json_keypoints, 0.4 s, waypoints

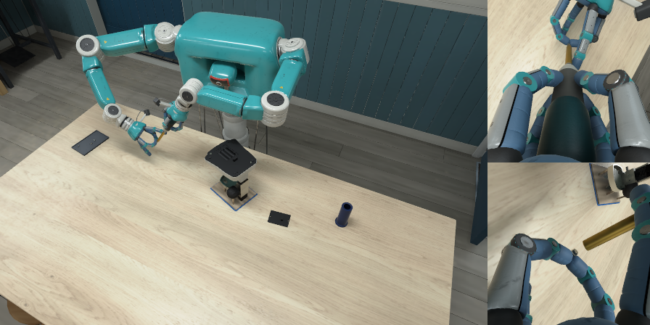R 376 -225 120, 0 82 -58, 98 12 16, 0, tips 0 -5 110, 76 0 122, 0 6 111, -76 0 122. L 374 -141 248, 1 -56 -83, -34 -78 53, 22, tips 0 17 123, 16 0 123, 0 -19 122, -18 0 122. Base. Camera 1212 430 1079, -64 -21 -74, -29 96 -1
{"right": {"points": [376.5, -323.3, 189.2, 366.4, -226.5, 118.3, 386.0, -224.1, 121.6], "thumb": [0.0, -4.9, 110.2], "index": [75.5, 0.0, 121.7], "middle": [0.0, 5.9, 110.7], "ring": [-75.8, 0.0, 121.5]}, "left": {"points": [373.1, -73.4, 347.4, 366.9, -157.5, 259.5, 381.4, -124.6, 237.2], "thumb": [0.0, 16.7, 122.7], "index": [16.0, 0.0, 122.8], "middle": [0.0, -19.0, 122.2], "ring": [-18.2, 0.0, 122.1]}, "base": [0.0, 0.0, 0.000]}

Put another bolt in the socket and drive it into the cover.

{"right": {"points": [376.9, -342.7, 198.5, 367.1, -246.7, 126.4, 386.7, -244.3, 129.7], "thumb": [0.0, 8.0, 97.1], "index": [76.3, 0.0, 121.6], "middle": [0.0, -13.1, 93.1], "ring": [-75.0, 0.0, 122.1]}, "left": {"points": [373.0, -56.9, 371.6, 369.4, -135.3, 279.8, 378.8, -113.8, 265.3], "thumb": [1.0, -4.3, 109.8], "index": [-14.0, -9.0, 101.8], "middle": [-1.0, 14.0, 99.2], "ring": [11.8, -9.0, 102.1]}, "base": [0.2, 0.0, 0.000]}
